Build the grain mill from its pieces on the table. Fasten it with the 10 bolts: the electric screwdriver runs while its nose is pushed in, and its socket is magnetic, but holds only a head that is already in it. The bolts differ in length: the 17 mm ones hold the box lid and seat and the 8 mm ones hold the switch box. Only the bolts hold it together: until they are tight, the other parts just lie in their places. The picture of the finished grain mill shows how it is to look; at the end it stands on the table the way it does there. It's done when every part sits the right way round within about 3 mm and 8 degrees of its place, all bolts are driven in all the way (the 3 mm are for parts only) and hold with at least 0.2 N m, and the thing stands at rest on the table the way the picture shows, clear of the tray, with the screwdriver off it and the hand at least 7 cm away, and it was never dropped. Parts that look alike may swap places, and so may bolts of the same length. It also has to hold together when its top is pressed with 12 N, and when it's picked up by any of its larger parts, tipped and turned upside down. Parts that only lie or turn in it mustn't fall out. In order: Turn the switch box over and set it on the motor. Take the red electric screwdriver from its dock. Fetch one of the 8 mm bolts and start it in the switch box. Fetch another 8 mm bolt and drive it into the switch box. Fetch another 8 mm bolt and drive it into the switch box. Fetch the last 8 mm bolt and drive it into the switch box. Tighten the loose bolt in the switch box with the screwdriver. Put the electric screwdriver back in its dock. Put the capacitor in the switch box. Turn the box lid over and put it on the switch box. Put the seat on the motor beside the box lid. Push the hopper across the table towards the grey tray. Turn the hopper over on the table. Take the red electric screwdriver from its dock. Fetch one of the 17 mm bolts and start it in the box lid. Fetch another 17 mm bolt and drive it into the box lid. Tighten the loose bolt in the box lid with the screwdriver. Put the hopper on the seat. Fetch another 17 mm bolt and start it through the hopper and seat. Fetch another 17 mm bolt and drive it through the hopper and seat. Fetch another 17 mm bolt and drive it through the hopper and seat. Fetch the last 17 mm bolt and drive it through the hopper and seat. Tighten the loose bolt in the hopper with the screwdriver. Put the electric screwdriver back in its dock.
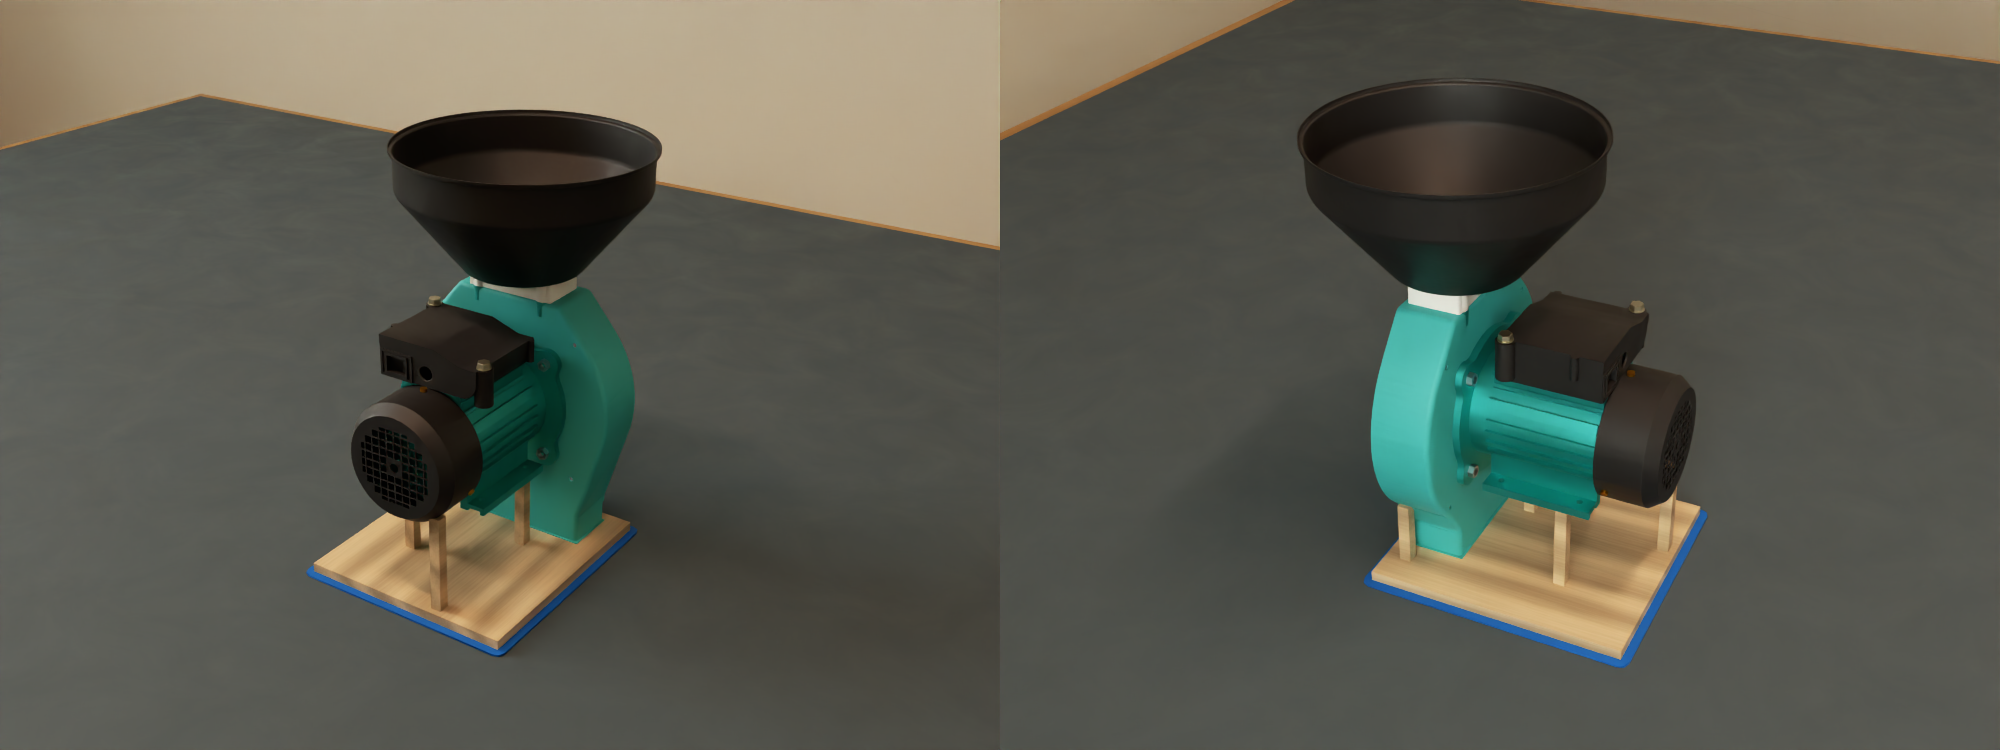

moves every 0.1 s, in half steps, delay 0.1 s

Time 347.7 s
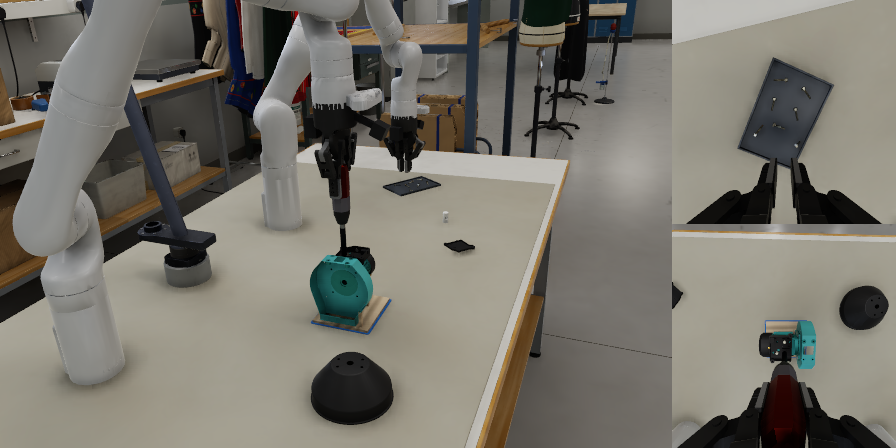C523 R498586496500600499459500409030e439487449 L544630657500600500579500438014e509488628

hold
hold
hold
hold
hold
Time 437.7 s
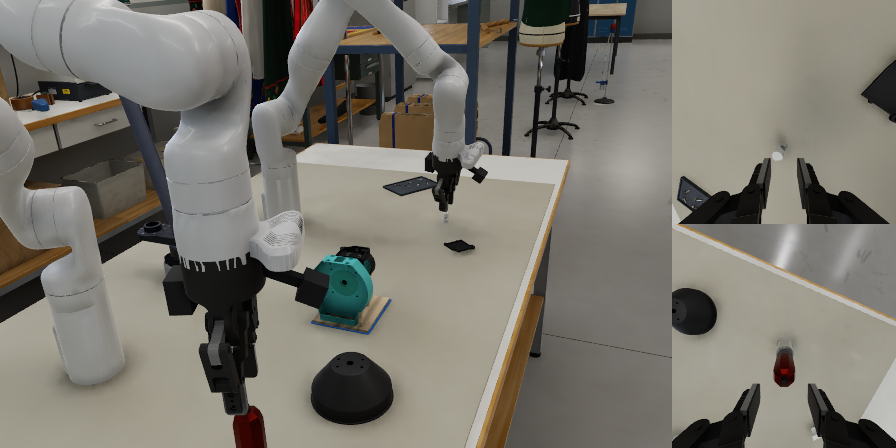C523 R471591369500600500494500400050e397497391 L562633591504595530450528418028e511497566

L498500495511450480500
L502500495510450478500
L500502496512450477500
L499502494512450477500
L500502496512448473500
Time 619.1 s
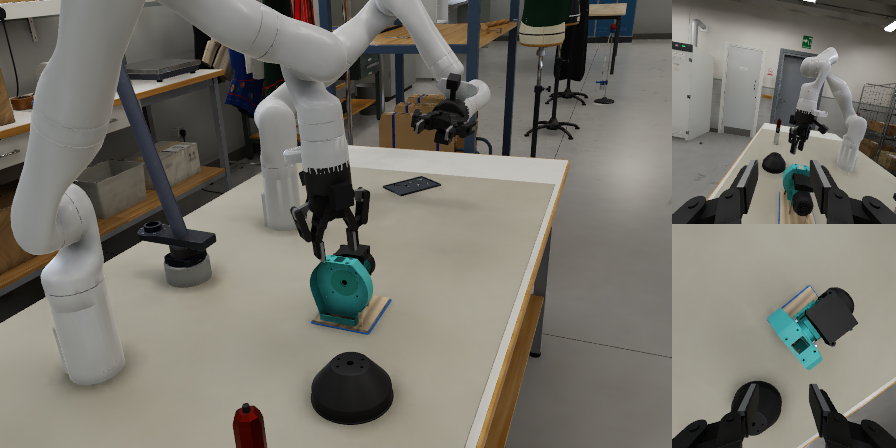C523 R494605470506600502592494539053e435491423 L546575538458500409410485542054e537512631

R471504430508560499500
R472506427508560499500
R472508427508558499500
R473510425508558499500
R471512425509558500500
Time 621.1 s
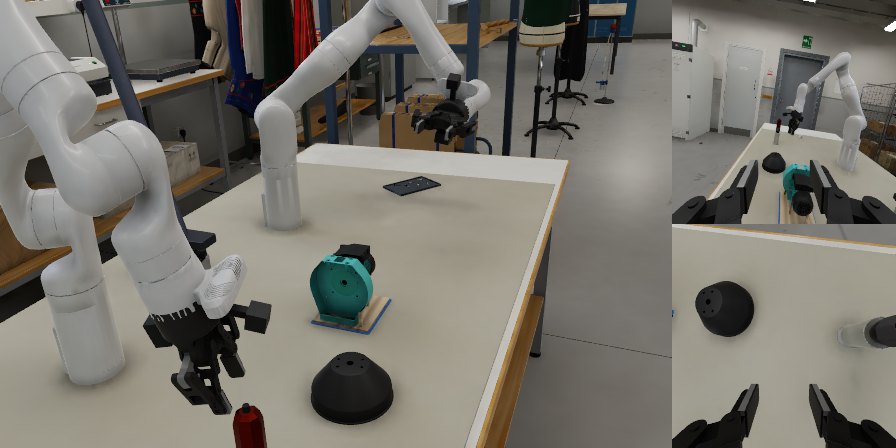C523 R459616396522597514478519404053e394483413 L546575538458500409410485542054e537512631

R445512446518558505485
R443512447518556505500
R442510449518556505500
R440512450518556505500
R438516451519556507500
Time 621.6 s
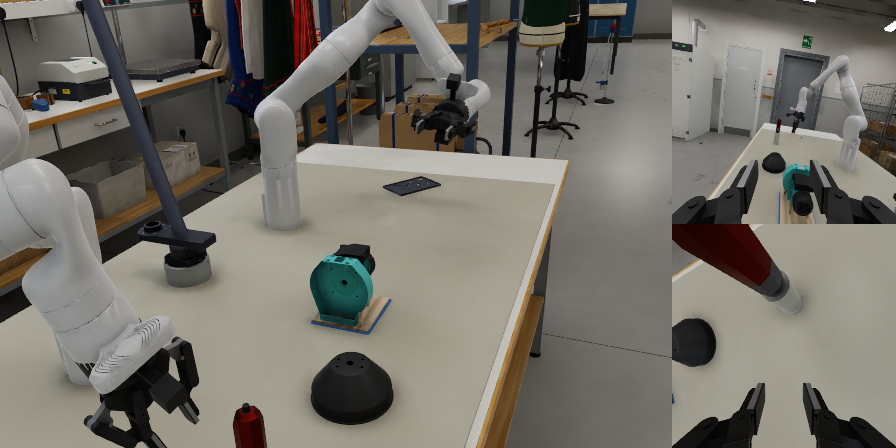C523 R444618382526595516432530433037e388485409 L546575538458500409410485542054e537512631

R438514451519556507500
R441512452519556507500
R441510452519556507500
R441510452519556507500
R438510451521556508500e478520470
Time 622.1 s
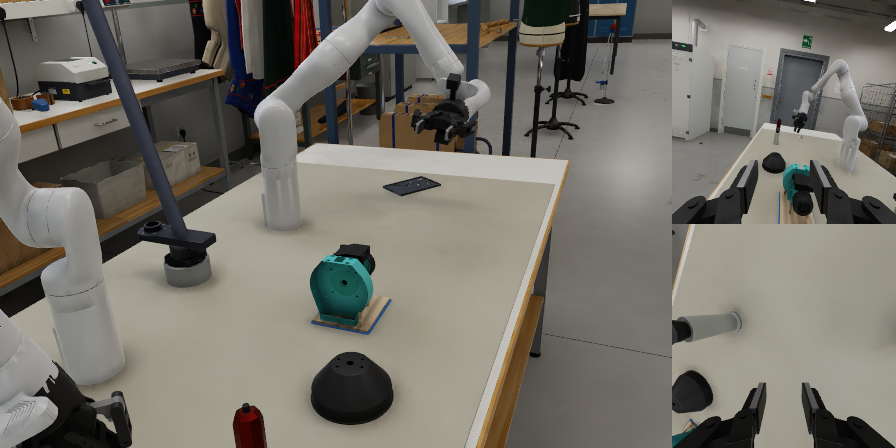C523 R428622369529594519407533481038e383489403 L546575538458500409410485542054e537512631

R437510452521556508500
R437512452521554508500
R438512451521554508500
R438514451523554507500
R438512449523556507500
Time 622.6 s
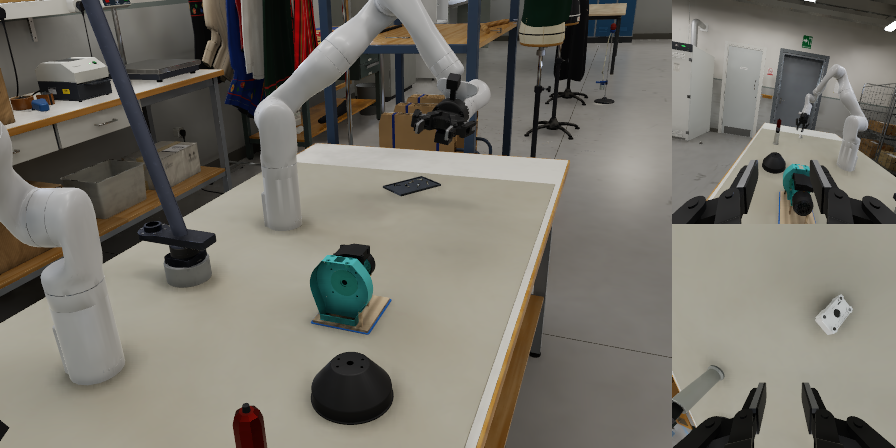C523 R412624356533592521410524535038e379495394 L546575538458500409410485542054e537512631

R436512450524554509500
R440512450522552510500
R445516457522548510500
R458520464519542507500
R478522479511526506500
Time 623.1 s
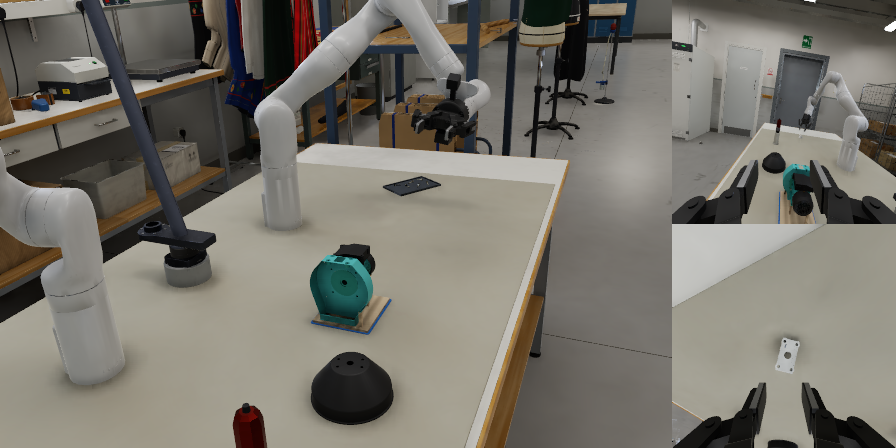C523 R395628343537590523437506577038e376504384 L546575538458500409410485542054e537512631

R495522494505512502500
R505514502
hold
hold
hold
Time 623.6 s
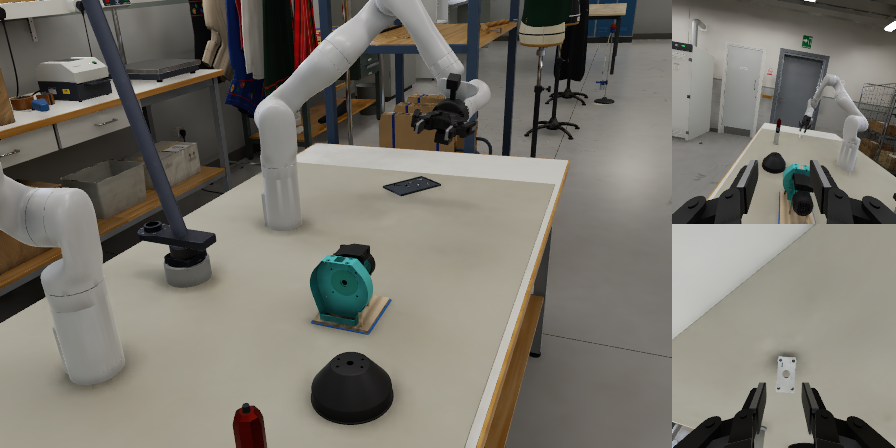C523 R393632341538590523447500585038e375508380 L546575538458500409410485542054e537512631

hold
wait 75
R500502500500502500500
R502510505500510500500
R506520513500518500500
R510530513500516500500
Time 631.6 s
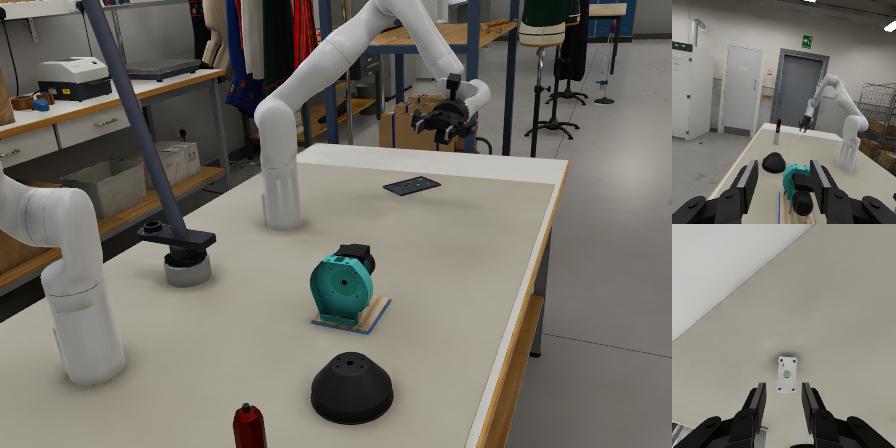C523 R393633342538590522449500586038e375508381 L546575538458500409410485542054e537512631

R514536511
R515534509500502500500
R511524506
R505510502
hold
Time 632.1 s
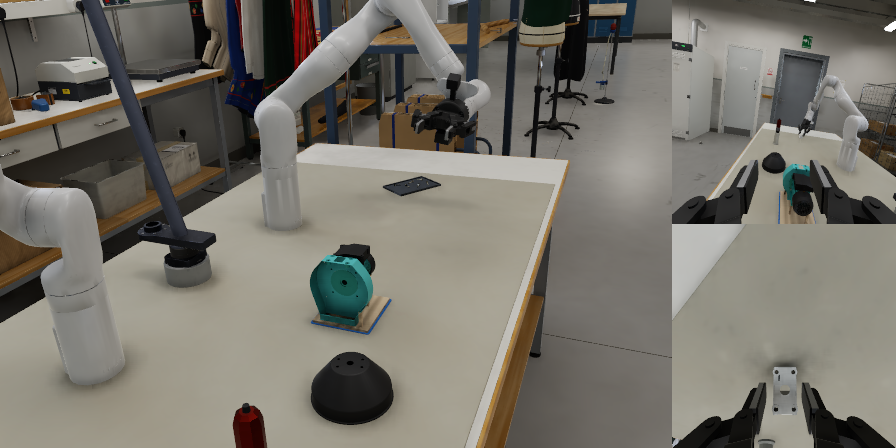C523 R396640344540590519456500590038e375510379 L546575538458500409410485542054e537512631

hold
hold
R500498500500500500462
hold
hold
hold
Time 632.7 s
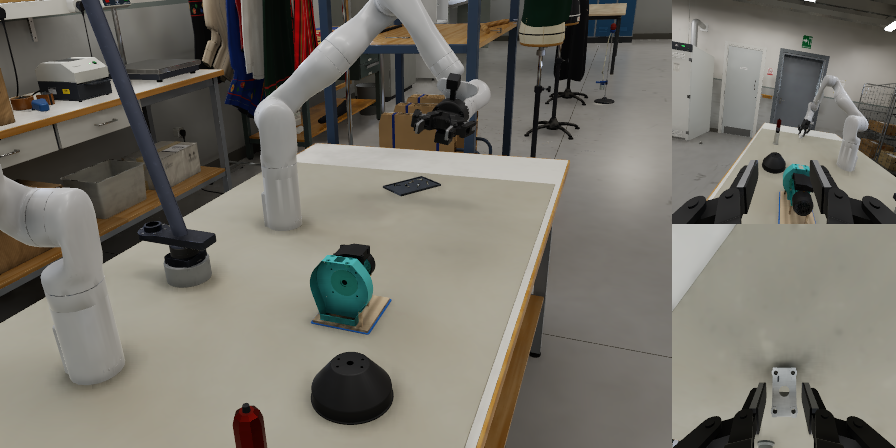C523 R396641345540590519456500590037e375510379 L546575538458500409410485542054e537512631

R500502500
hold
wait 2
R500494500
R500482500
R501466497
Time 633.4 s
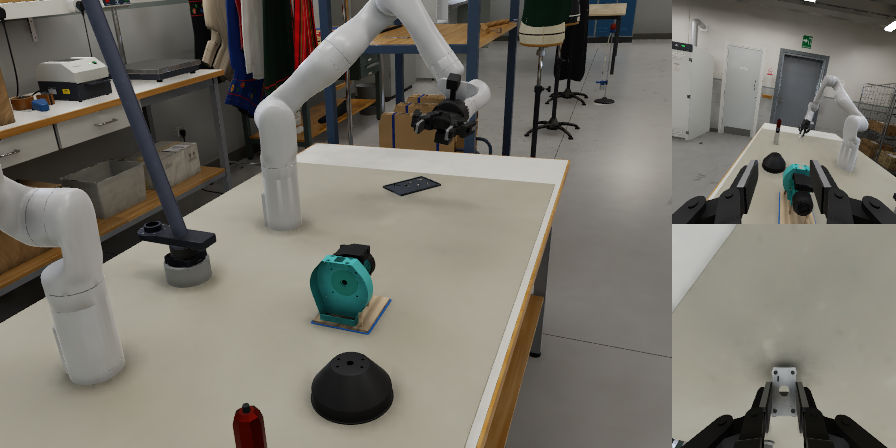C523 R396641345540590520456500590024e375510379 L546575538458500409410485542054e537512631

R501458497
R500460500
R501470502
R500482500
R500494500
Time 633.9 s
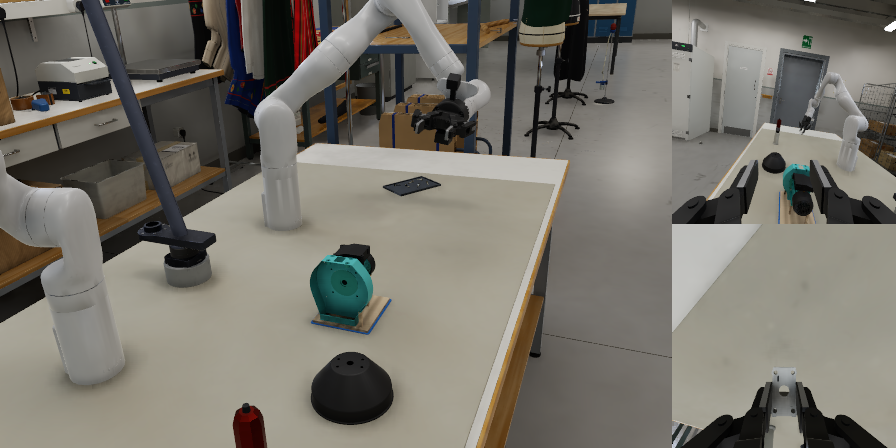C523 R396631345540590519456500590024e376504384 L546575538458500409410485542054e537512631

hold
hold
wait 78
R501500502
R511498510496496500500
R527494521493490499500
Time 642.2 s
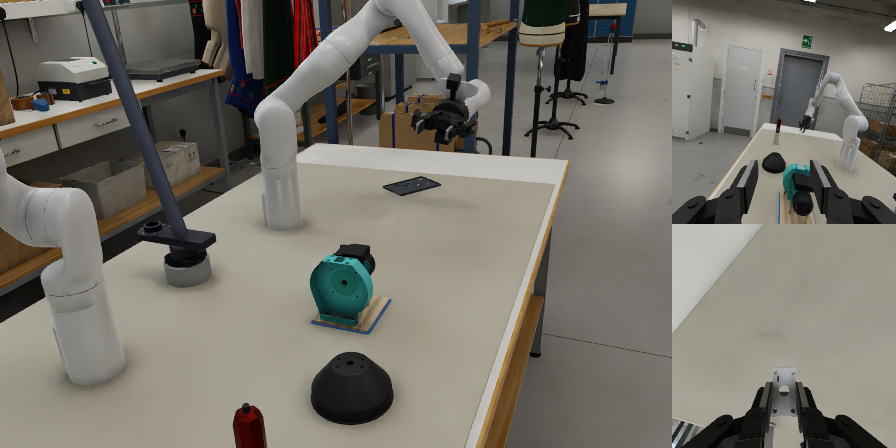C523 R396631345540590519456500590024e376504384 L546575538458500409410485542054e537512631

R550488537488482497500e510468533
R564484550485474496500
R574480561480470496500
R580480565479468496500
R583480568479466496500
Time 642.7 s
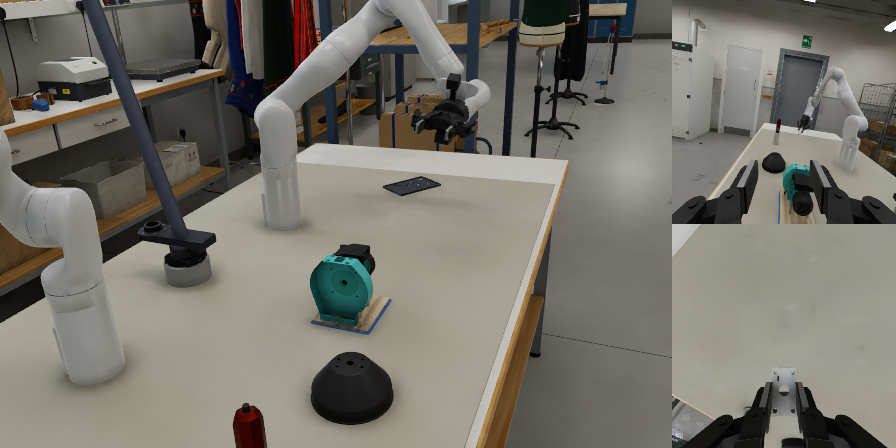C523 R409628355539590516440512579024e380496393 L546575538458500409410485542054e537512631

R583480568479466496500
R583478568480466496500
R585476567480466496500
R584476565479466496500
R583480563479466498500
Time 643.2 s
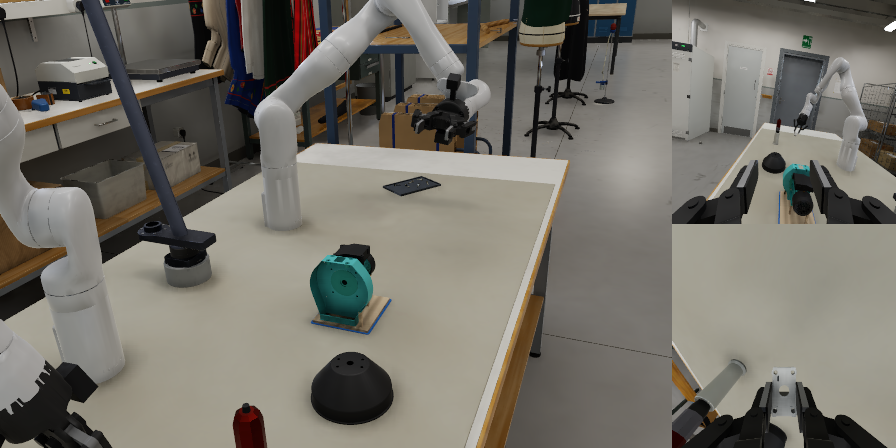C523 R432622373538592511420527554024e387486408 L546575538458500409410485542054e537512631

R582480564481466497500e518480545
R581480567481466497500
R576480571479466498500
R571480575479466498500
R564480579479466498500
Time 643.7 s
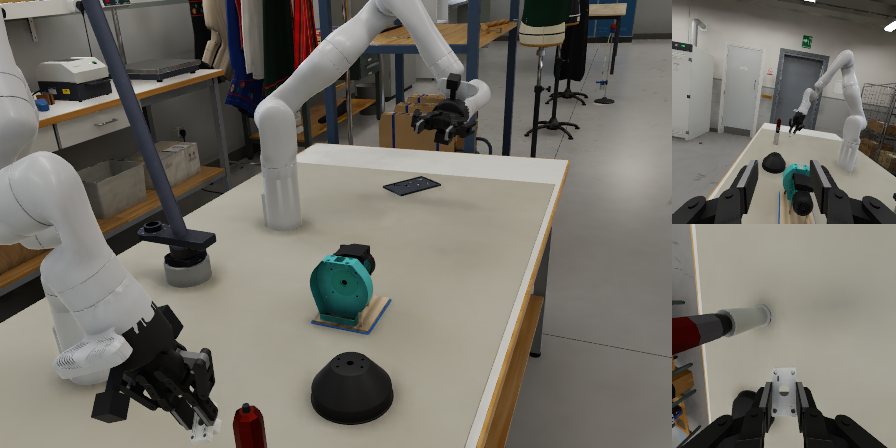C523 R453617390537593506409535520024e394480421 L546575538458500409410485542054e537512631

R558484584479464498500
R554482585480464500500
R552480586480466500500
R548480588480466500500
R541482591481466502500
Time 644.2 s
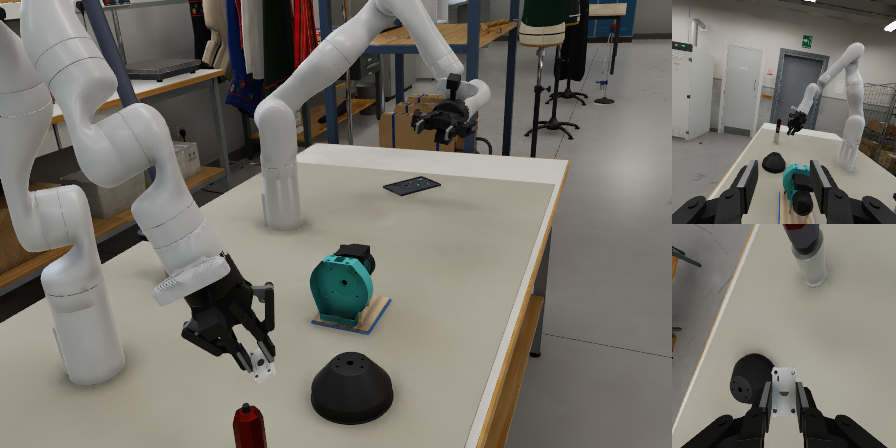C523 R469612412536593500408536484024e398476436 L546575538458500409410485542054e537512631

R534480590483466501500
R526480587483470501500
R521482585486472502500
R519482581486472502500
R518484579486470502500
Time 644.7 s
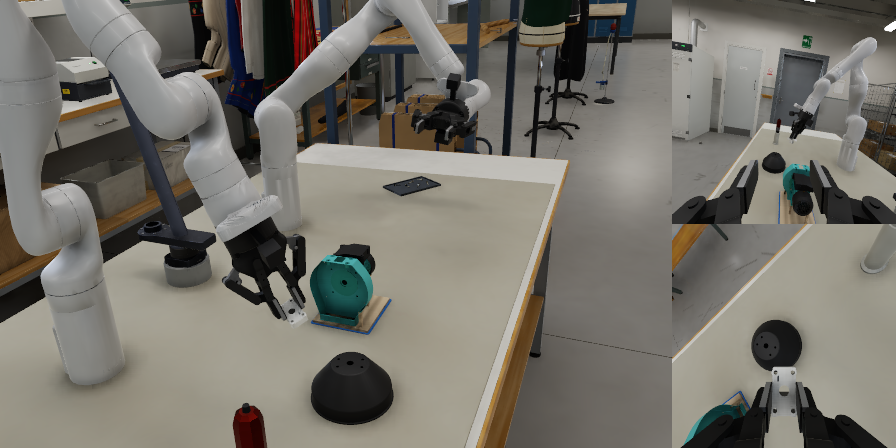C523 R477607436535593496417529453024e399474449 L546575538458500409410485542054e537512631

R518486584484470503500
R517486587484470503500
R520482594482468504500
R521480600483466506500
R524480606481466506500
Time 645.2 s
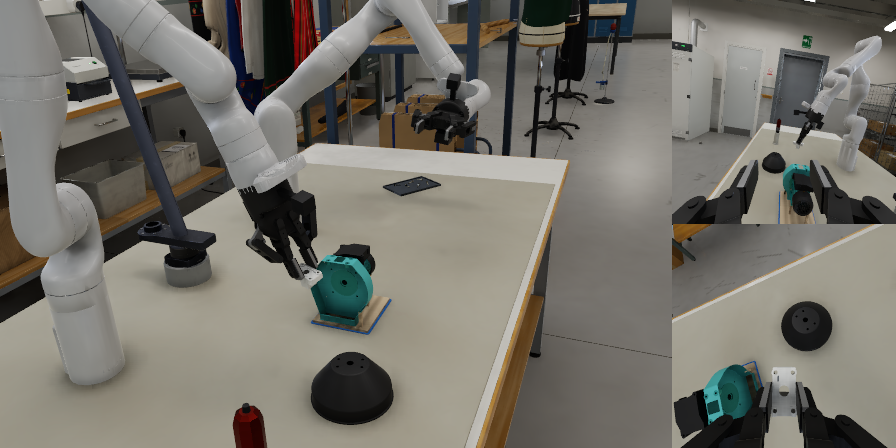C523 R482603458535593492433518428024e400474454 L546575538458500409410485542054e537512631

R523484604481466506500
R520492594483470506500
R519496575486474504500
R515506548492482501500
R512514521
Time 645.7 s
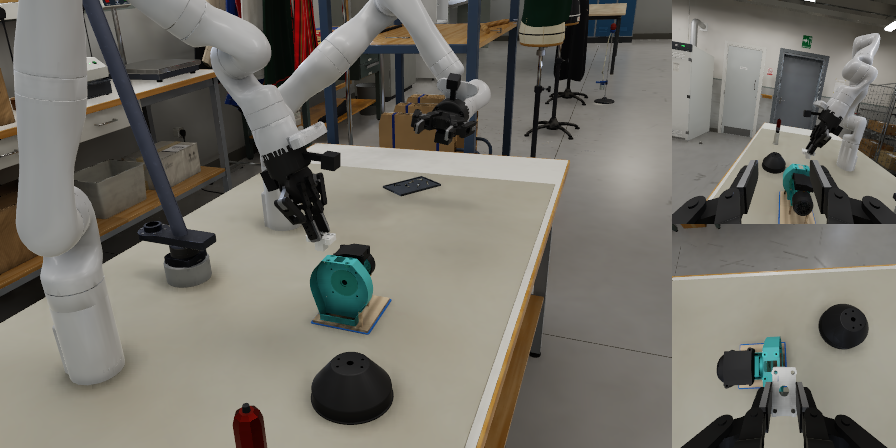C523 R488600483533593486456502410024e412476459 L546575538458500409410485542054e537512631

R506516504500498500500
R503506501
hold
hold
hold
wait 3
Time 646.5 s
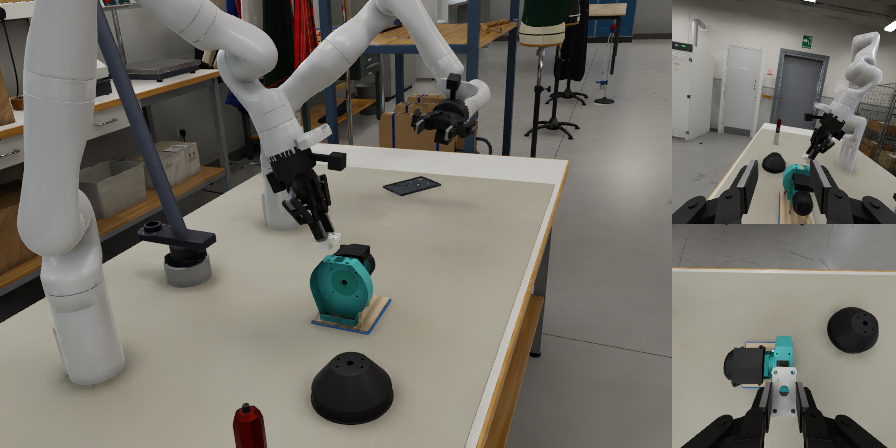C523 R489602486533593486459501409024e416477460 L546575538458500409410485542054e537512631

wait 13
R505502498497500503500
R514506496495500509500e535510495
R522512495496500515500
R527514492495502518500
R525516493494502516500
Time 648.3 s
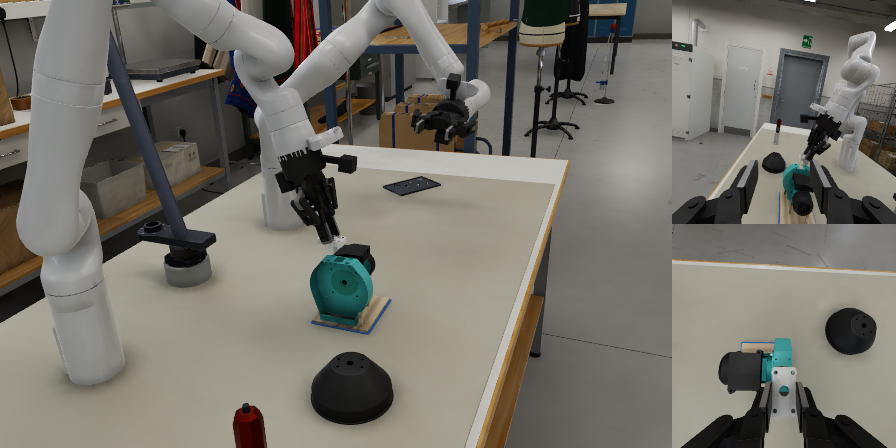C523 R493603485526595484460496409024e422479460 L546575538458500409410485542054e537512631

R517514494496500511500
R507512497498500505500
R502508499
R499506503
R499504503
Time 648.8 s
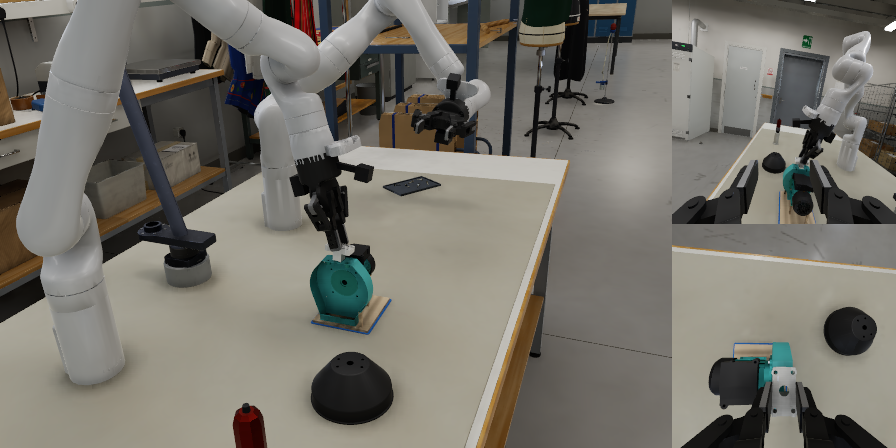C523 R496606484520596481460490409024e431482460 L546575538458500409410485542054e537512631

hold
R500502500
R503502501
R505502502
R505502502
R503502501
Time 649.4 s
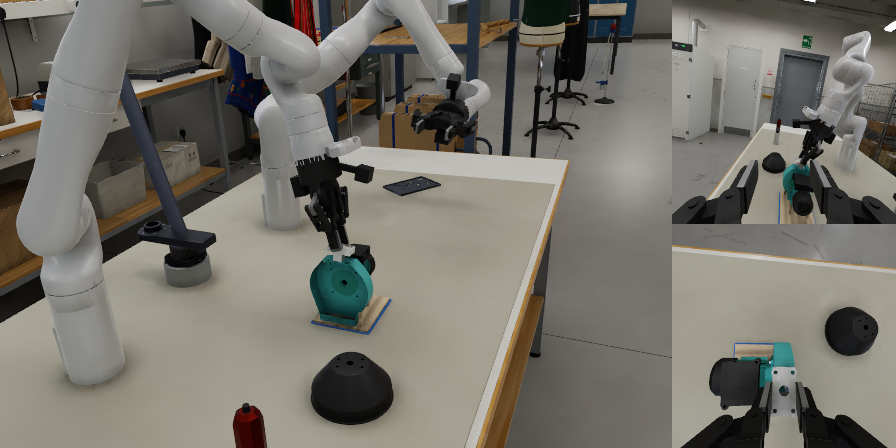C523 R496607485520596481460490409024e432483461 L546575538458500409410485542054e537512631

R503500501501500497500
R500502500503500492500
R500502500503500488500
R499502498504500485500
R499502498507500486500
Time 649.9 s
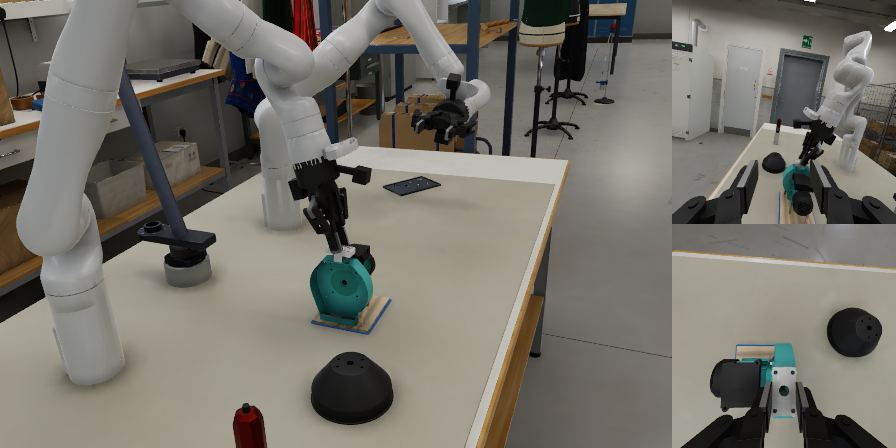C523 R496607485524595482459493409024e430482461 L546575538458500409410485542054e537512631

R497502497505500487500
R497500497502500490500
R499500498
hold
hold
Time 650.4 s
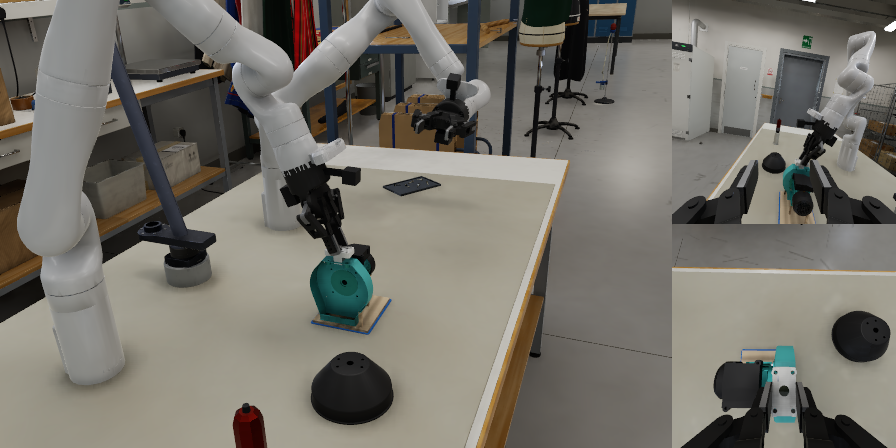C523 R495608484533593486459500409024e424479461 L546575538458500409410485542054e537512631

hold
hold
hold
R499500498500500500500
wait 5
R502504499
R502510499
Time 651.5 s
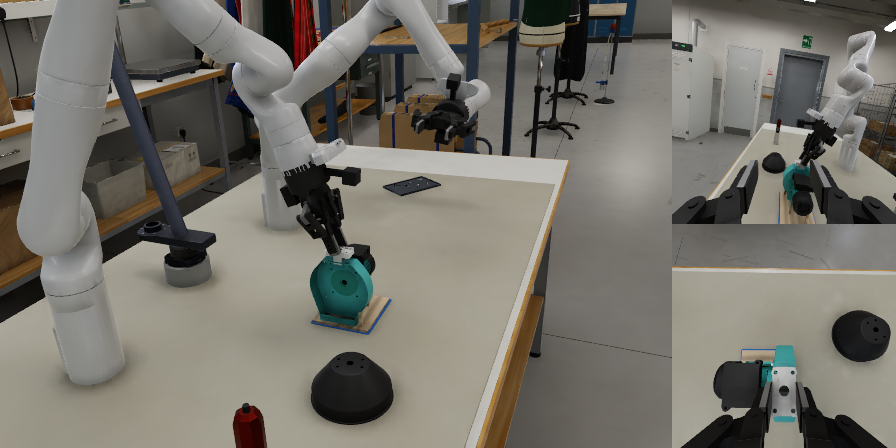C523 R495608484533593486459501409024e424479461 L546575538458500409410485542054e537512631

R502516499500500500500
R499516498
R499514498
hold
hold
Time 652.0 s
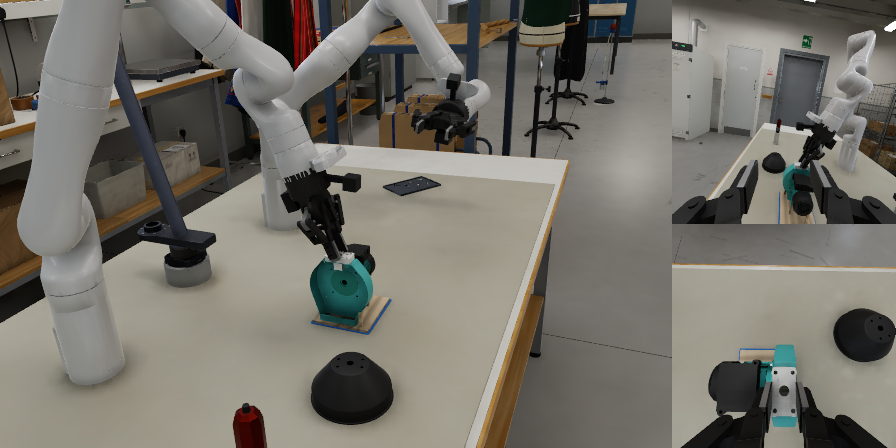C523 R495611484533593486459501409024e426480462 L546575538458500409410485542054e537512631

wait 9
R500504500500500500514
R500504500500500500510
hold
R501500502
R500498500
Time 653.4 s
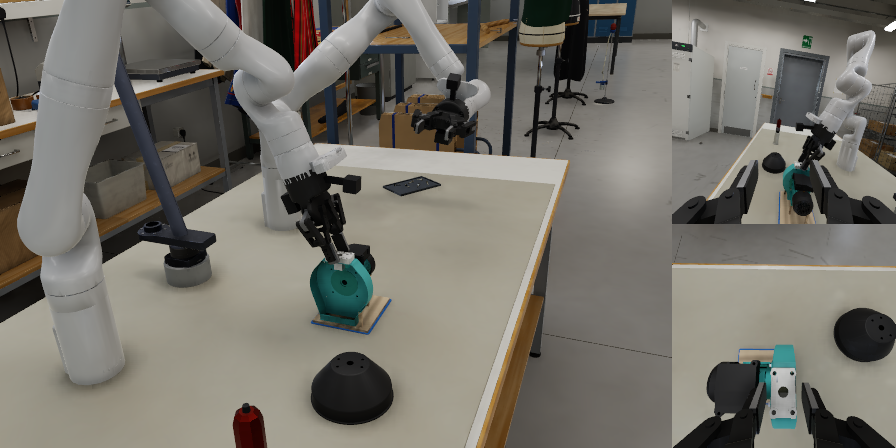C523 R495611484533593486459501409034e426480462 L546575538458500409410485542054e537512631

hold
R500496500
R500490500
R501480502
R501472502
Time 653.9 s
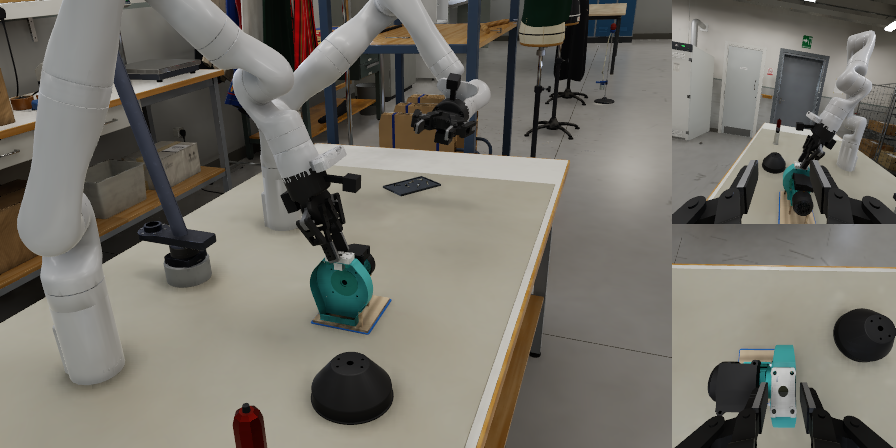C523 R495610484533593486459501409034e425480462 L546575538458500409410485542054e537512631

R500468500
R500472500
R500480500
R500490500
R500496500
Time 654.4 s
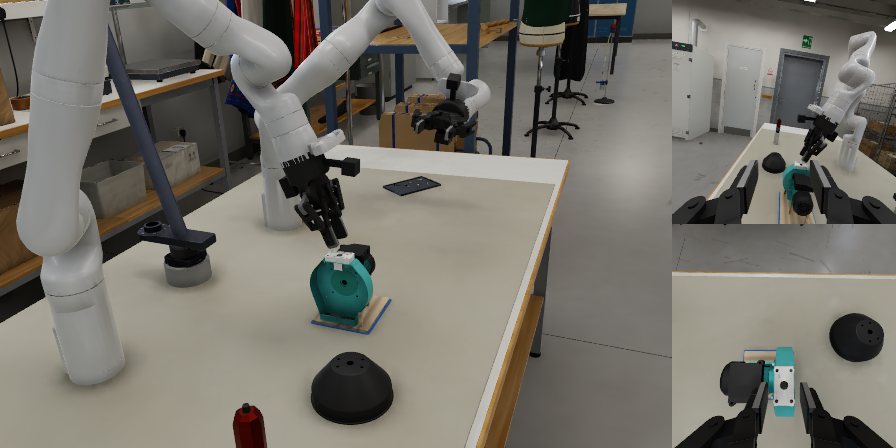C523 R495603484533593486459501409034e420478460 L546575538458500409410485542054e537512631

hold
hold
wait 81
R499494498
R499484494501498502500
R498480481499490503500
